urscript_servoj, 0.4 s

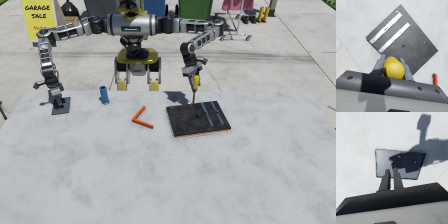R joints 77 69 -90 91 -95 77 81, 438 -406 47, 0 0 -100, -86 -51 0, 9. L joints 106 73 -106 116 -107 87 -91, 432 377 169, 26 26 -93, 71 -70 0, 37. Torso joints 355. Base. Camera 1570 227 978, -75 0 -66, -1 100 0
servoj([1.3397, 1.2047, -1.5746, 1.5830, -1.6568, 1.3509, 1.4222]) # right
rq_move(233) # right
servoj([1.8584, 1.2766, -1.8526, 2.0256, -1.8755, 1.5182, -1.5930]) # left
rq_move(169) # left
set_torso([0.355])
set_base([0.000, 0.000, 0.0000])

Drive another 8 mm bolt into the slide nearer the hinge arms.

servoj([1.2990, 1.1775, -1.5849, 1.4951, -1.6555, 1.2982, 1.2514]) # right
rq_move(232) # right
servoj([1.8474, 1.2785, -1.8581, 2.0285, -1.8853, 1.5080, -1.5882]) # left
rq_move(191) # left
